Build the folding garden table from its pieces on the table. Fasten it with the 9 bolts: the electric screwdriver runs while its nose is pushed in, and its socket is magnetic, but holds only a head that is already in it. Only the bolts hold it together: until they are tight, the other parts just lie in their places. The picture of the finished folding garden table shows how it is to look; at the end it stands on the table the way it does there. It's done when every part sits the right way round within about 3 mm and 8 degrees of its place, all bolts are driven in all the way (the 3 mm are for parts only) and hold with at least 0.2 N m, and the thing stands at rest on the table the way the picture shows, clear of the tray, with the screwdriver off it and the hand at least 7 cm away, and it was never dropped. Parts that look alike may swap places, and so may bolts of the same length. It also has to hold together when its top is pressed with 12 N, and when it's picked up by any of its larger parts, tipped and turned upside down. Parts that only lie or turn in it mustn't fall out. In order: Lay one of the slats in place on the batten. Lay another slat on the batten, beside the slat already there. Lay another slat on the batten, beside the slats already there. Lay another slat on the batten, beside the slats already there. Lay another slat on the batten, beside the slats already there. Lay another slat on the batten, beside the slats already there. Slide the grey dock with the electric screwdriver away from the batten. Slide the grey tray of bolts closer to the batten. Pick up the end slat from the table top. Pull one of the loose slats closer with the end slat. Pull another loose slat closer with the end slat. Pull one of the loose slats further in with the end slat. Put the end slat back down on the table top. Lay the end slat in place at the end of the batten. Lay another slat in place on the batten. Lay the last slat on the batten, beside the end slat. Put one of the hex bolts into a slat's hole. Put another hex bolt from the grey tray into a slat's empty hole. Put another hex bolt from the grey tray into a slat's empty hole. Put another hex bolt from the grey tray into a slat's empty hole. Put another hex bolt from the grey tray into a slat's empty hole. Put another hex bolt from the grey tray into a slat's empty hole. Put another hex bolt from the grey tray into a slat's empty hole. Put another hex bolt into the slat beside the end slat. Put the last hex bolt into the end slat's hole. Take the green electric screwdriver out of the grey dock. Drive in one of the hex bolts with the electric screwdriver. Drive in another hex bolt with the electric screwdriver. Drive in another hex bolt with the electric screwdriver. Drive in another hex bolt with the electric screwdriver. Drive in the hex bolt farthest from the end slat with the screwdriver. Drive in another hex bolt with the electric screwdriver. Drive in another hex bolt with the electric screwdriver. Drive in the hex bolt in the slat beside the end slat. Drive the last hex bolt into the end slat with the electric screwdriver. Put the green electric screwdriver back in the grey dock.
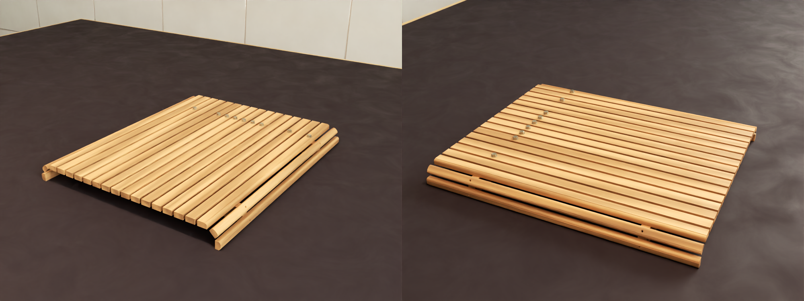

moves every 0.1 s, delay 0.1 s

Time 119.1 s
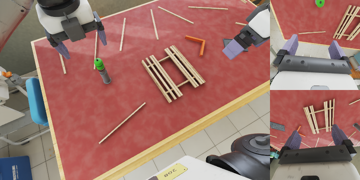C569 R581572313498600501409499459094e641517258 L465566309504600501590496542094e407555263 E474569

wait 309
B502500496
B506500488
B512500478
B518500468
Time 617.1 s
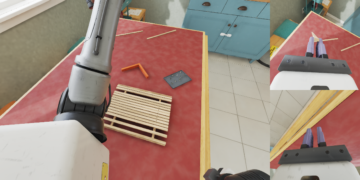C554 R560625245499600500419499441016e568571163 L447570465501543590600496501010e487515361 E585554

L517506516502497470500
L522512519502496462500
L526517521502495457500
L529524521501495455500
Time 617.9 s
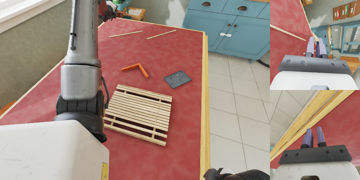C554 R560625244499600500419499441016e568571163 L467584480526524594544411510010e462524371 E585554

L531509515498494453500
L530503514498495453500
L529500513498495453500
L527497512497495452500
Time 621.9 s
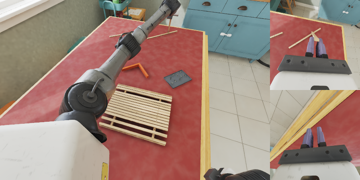C554 R560624244499600500419499441016e568571163 L561582469533548581593498464010e490586379 E585554

L508500466
L505500466
L502501466
L499501465
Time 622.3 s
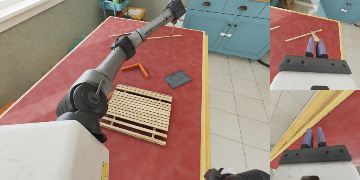C554 R560624245499600500419499441016e568571163 L565583454533548581593498463010e484590380 E585554

L496501465
L494500466
L492500467
L488500468e477490503
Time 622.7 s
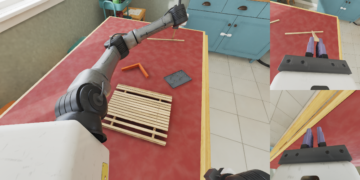C554 R560624245499600500419499441016e568571163 L563583437533548581593498463010e473588382 E585554

L486501469
L485501471
L485501474
L488498482
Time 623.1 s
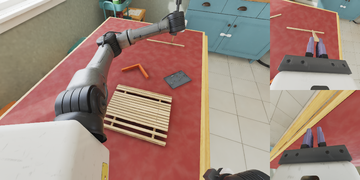C554 R558624242499600500418499442016e565569161 L558583423534548581592498462010e466585381 E585554

L492496491
L496489498
L500481502e500484503
L502472504
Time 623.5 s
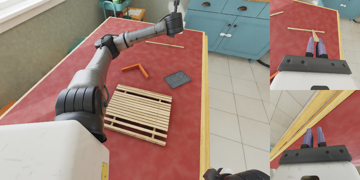C554 R564625244499600500419499441016e572571163 L558583420533548581593498463010e468589381 E585554

L502466504
L501469502
L500478501
L500489500
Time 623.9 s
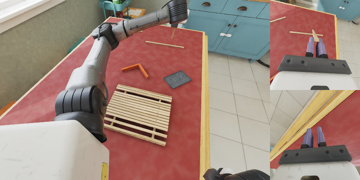C554 R560625245499600500419499441016e568571163 L555570422533548581593498463010e464575383 E585554

L500495500
hold
L500500500500500499500
hold
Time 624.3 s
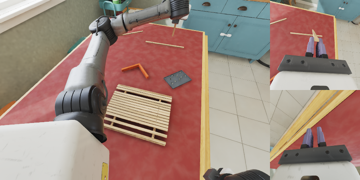C554 R560626242499600500419499442016e568571161 L556568419533548581593498463010e464571381 E585554

hold
hold
hold
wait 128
L499499502499500501500
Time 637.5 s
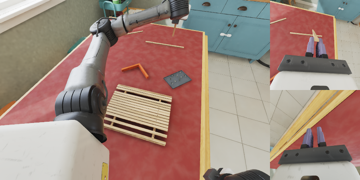C554 R560625245499600500419499441016e568571163 L555568422533548581593498463010e464572384 E585554

L496496505498501501500
L492492512497501501500
L486491519495501502500
L481488527493501503500
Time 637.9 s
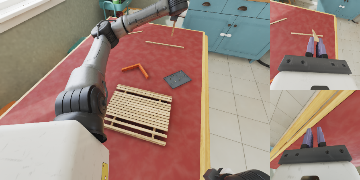C554 R560625244499600500419499441016e568571163 L553565425533551579593498462010e465575383 E585554

L477488532491501504500
L474490535490501504500
L473495536490502504500
L475503534491502504500
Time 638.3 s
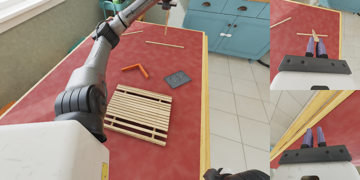C554 R560625245499600500419499441016e568571163 L543561439532564570592497461010e465576383 E585554

L478510531492501504500
L483515526494501503500
L489519519496501502500
L494521510498500501500
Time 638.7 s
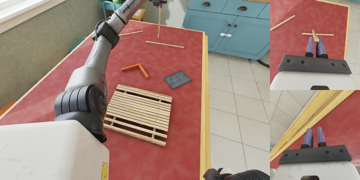C554 R560625245499600500419499441016e568571163 L534567452530573561591497458010e465577383 E585554

L497519503e501516499
L499515498
L498510495500500500500
L497506491
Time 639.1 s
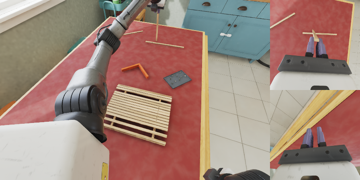C554 R560626242499600500419499442016e568571161 L534573449530573561591497458010e466584381 E585554

L496503487
L496501482
L495501478500501500500
L494501475
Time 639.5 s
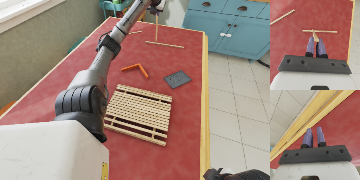C554 R560625245499600500419499441016e568571163 L531574446530573561591497458010e466590382 E585554

L495501472499501500500
L496501471499501501500
L498500471500502501500
L500500471500503500500
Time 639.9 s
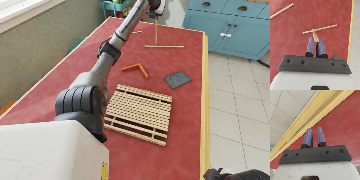C554 R560626242499600500419499442016e568571161 L530574431531573560590498456010e466598378 E585554

L501501471
L503501471499503500500
L506500471499504500500
L508500472500504500500e498501500
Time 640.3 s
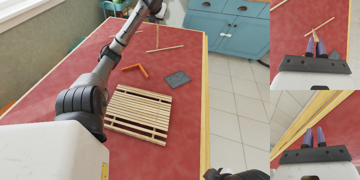C554 R560626242499600500419499442016e568571161 L531574419534573559588497453010e466603376 E585554

L509500474500504500500e493495502
L510500475500504500500e491490504
L512500476499505500500e492487504
L514500478499505500500
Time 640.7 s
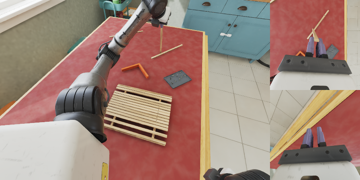C554 R560625242499600500419499442016e568571161 L534574408537573557585498448010e464601377 E585554

L515500479500505500500e499489503
L515501481500505500500
L514501484500505500500
L512499488499504500500
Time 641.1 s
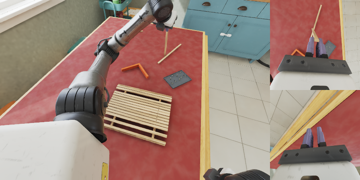C554 R560625245499600500419499441016e568571163 L541574401541573554581498442010e463595381 E585554

L508498492500503500500
L503493497
L498486501
L496479503
